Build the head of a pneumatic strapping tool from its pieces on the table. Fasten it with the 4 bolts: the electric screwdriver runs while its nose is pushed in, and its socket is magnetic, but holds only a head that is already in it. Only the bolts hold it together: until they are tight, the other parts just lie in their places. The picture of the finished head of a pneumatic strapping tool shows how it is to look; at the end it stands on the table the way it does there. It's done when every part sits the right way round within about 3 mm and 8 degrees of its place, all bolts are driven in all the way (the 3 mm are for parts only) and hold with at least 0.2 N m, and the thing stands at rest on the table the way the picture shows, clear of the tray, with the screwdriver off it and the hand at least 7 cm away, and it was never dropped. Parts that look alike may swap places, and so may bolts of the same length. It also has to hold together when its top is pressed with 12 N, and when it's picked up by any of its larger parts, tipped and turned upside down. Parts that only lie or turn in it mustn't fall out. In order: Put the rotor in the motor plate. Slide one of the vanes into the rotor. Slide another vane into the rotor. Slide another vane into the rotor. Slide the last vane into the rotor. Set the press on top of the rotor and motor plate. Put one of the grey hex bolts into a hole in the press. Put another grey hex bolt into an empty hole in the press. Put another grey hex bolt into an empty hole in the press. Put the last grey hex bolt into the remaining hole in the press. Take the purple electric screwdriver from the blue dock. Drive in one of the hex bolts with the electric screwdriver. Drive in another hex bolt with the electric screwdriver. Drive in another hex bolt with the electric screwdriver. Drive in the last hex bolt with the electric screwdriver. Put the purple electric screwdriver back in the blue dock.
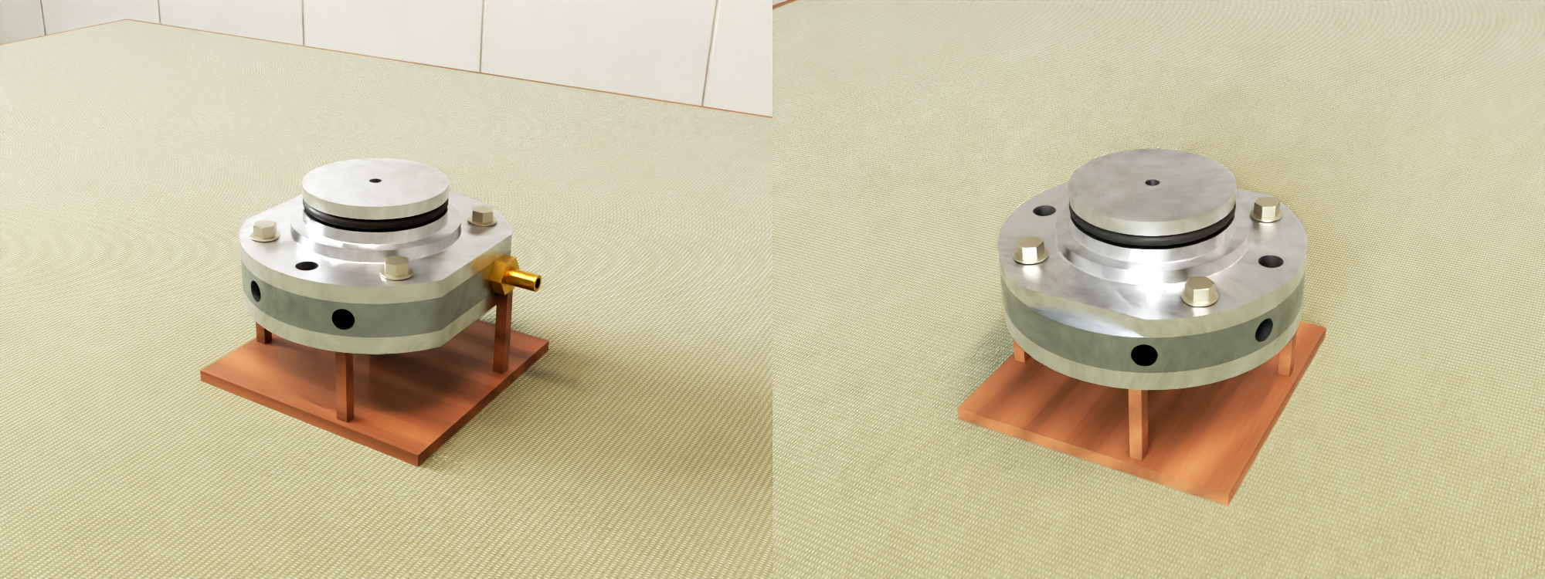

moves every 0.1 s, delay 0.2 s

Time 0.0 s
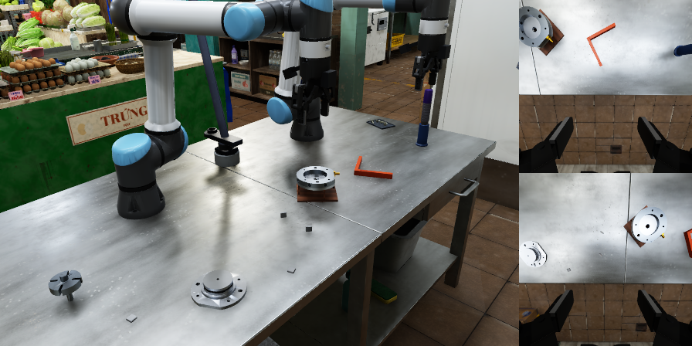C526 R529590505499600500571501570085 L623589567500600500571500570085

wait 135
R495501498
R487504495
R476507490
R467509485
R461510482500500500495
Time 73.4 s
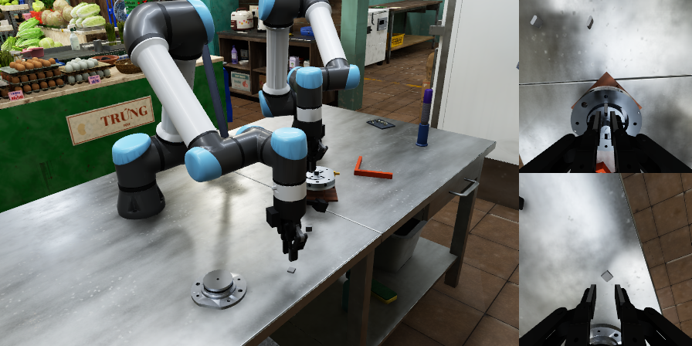C526 R509658456500600501525501403027 L532643550502600499434502575013

R498509501500534501500 L500497500
R498508501500528500500
R499507501500520500500
R499506501500512500500
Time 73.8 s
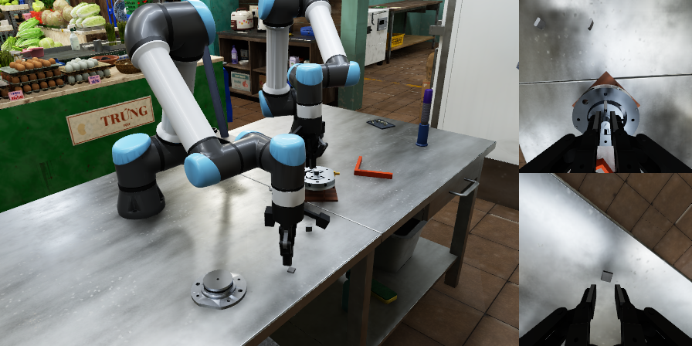C526 R508661456499600501472500404027 L532641550502600499434502575013

R500506501499506500500
R500505500
R500503500500500500500
hold
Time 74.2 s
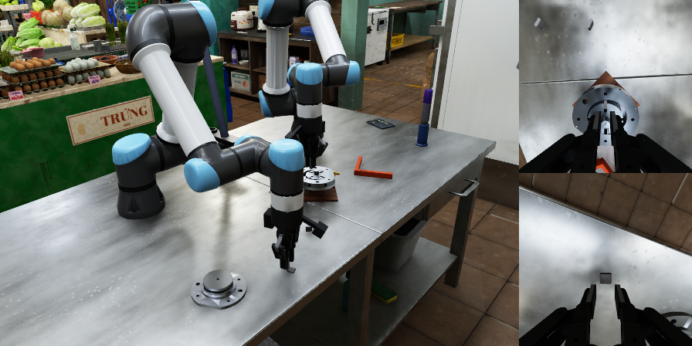C526 R507664457499600500456500410027 L532641550502600499434502575013

hold
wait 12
R500501500
R500503500
R499505500
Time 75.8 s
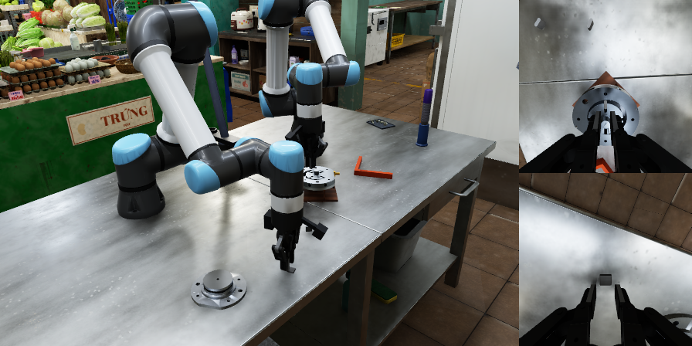C526 R507665457499600500457500410027 L532641550502600499434502575013

R499506500500499500500
R500505499
R500504499
R500504500
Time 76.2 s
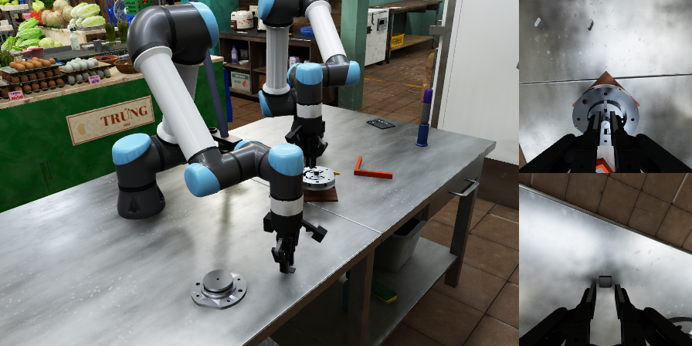C526 R507667456499600500457500410027 L532641550502600499434502575013

R500505500
R500505500
R500500500
hold
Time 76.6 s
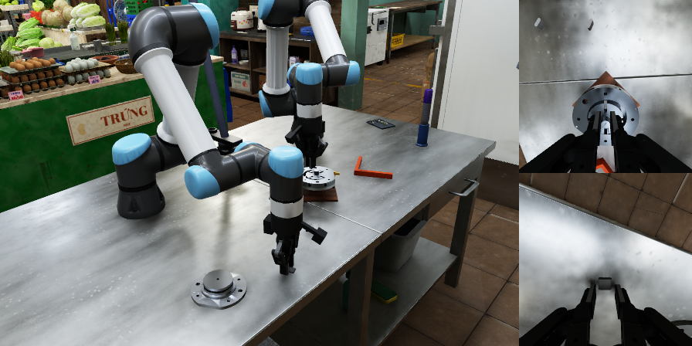C526 R507668456499600501457500410027 L532641550502600499434502575013

hold
hold
hold
hold
R500500500500500500473
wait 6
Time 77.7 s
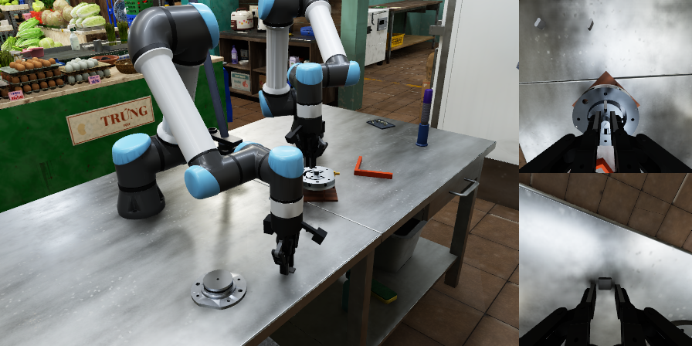C526 R507668456499600500457500410025 L532641550502600499434502575013

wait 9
R500500500
R501494501 L504496500499503501500
R502485503 L509491500497507503500
R506478511501497498500 L515485500495514505500
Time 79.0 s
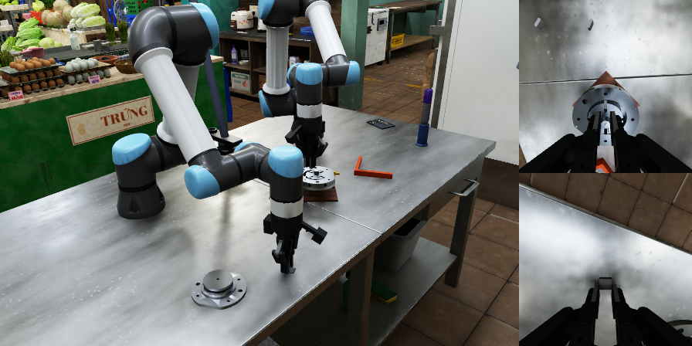C526 R507667456499600501457500410017 L532641550501600499435502576013

R510477521503493496500 L519481500492521506500
R513478530505489494500 L521478500489525507500
R516478538506486493500 L522477499487529508500
R518478543506484491500 L522477499485531508500
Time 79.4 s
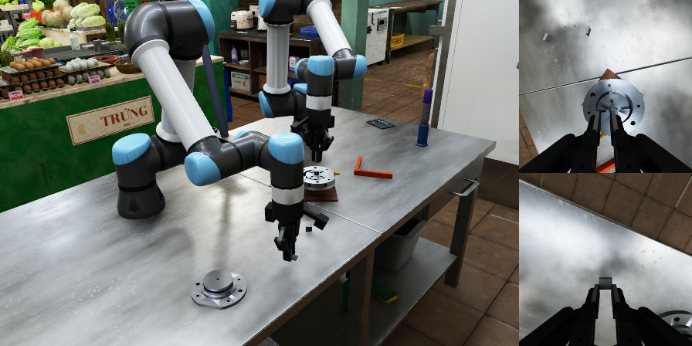C526 R510658463503600503464504407017 L539634551493599490455506589013

R519479544507482490500 L522478499483531506504
R520478544507481488500 L521480499482530504500
R520477543506481487500 L521480498481529504496
R520477543505481486500 L521479498479528503500
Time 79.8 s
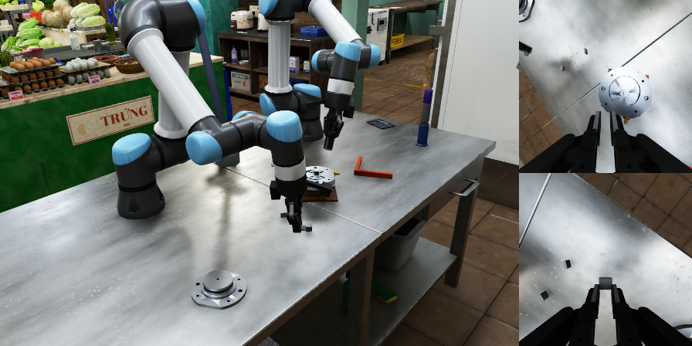C526 R518649482514598514490516402017 L549624550475593473497527596017

R519477542505480485500 L521479498477527501500
R519477542505480484500 L518482497476526500500
R520476542504480484500 L514488494476525499500
R520476542503481484500 L505498492482519499500
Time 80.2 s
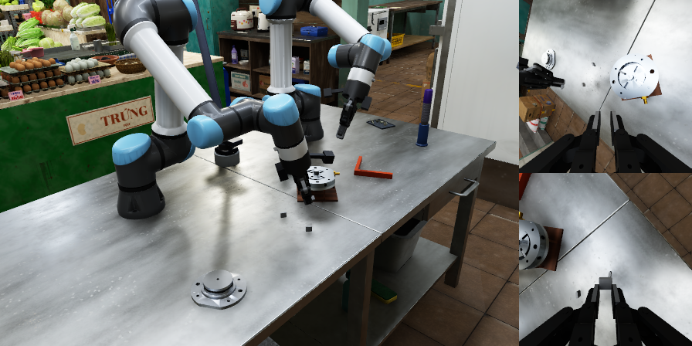C526 R525639500528592527522521405017 L558615550459581458533556576014

R521475542502482483500 L499505491488511500500
R521476542502484483500 L495507492494505500500
R520477541502486484500 L495507494498502500500
R519479541501487485500 L496505496
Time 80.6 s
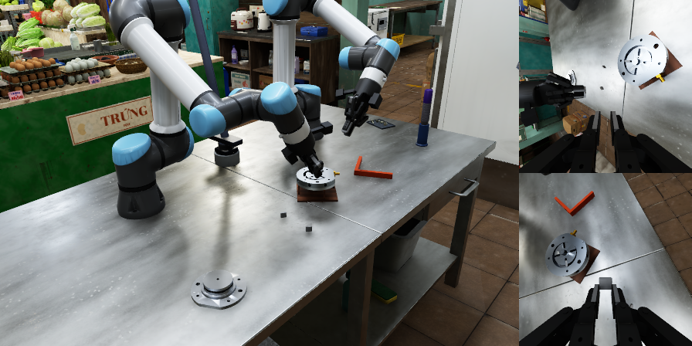C526 R535627521541582541554514417017 L559615546449571451550571550014

R519483540500489486500 L498503498
R517492533500492489500
R515502524501495492500 L499501500
R511507514501497496500
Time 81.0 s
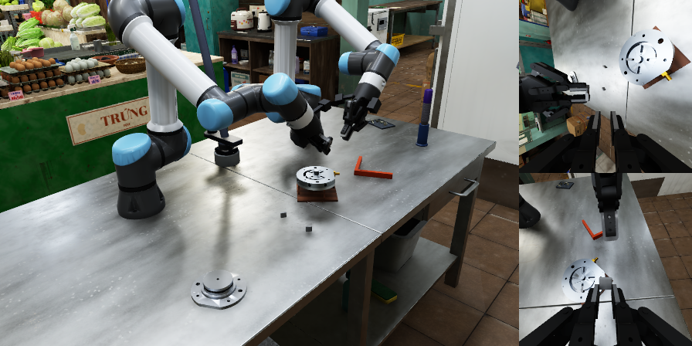C526 R542620537548573548568503427017 L558616545449571451550571550014

R507508508
R504505504500500499500
R503504502
hold
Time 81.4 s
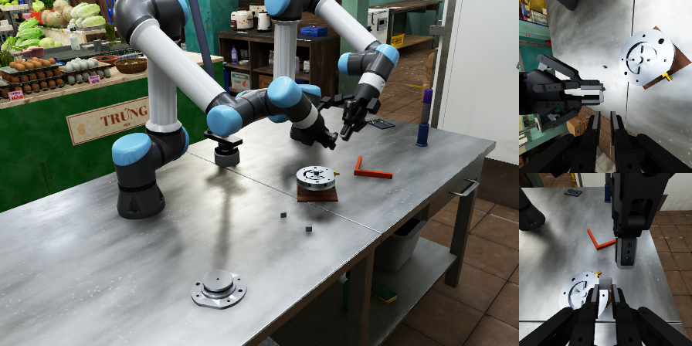C526 R545623542549571550570501429017 L558616545449571451550571550014

R500501500
hold
hold
hold
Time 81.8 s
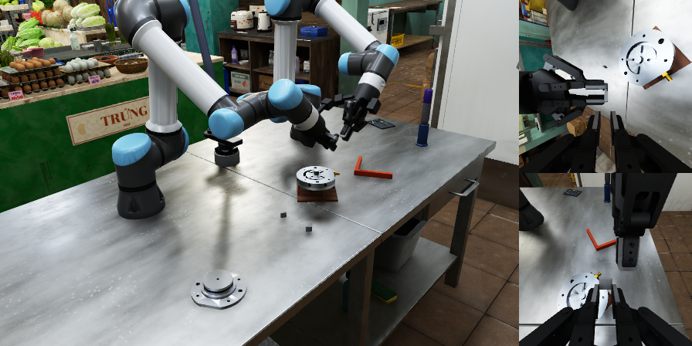C526 R546624542550571550570501429017 L558616545449571451550571550014

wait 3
L498501502
L492503505499501499500
L487505507498502499500
L487506506499503499500
L490506503499502499500
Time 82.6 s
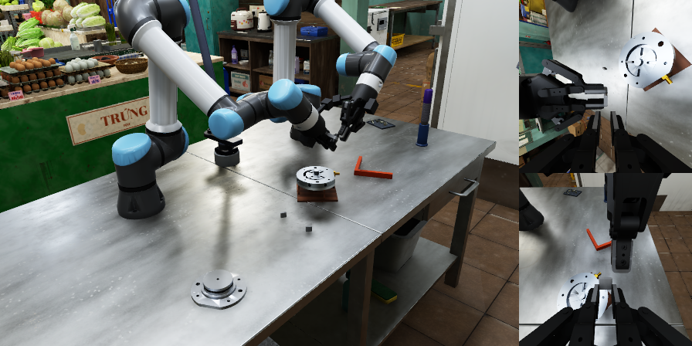C526 R546624542550571550570501429017 L555618547449570451552571548014

L492506500
L495505498
L498503498
L499502499
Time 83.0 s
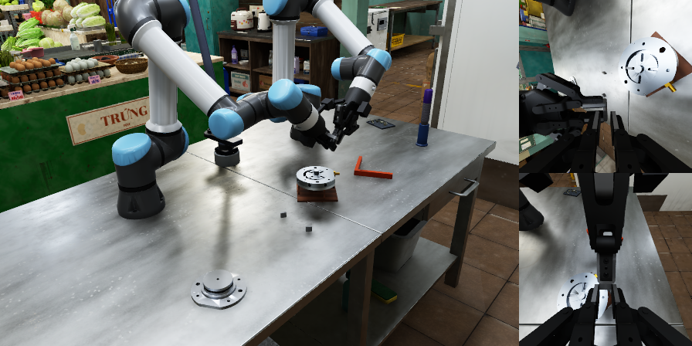C526 R546624542550571550570501429017 L551620547449571451553571546014

hold
hold
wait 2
L500500500500500500486
hold
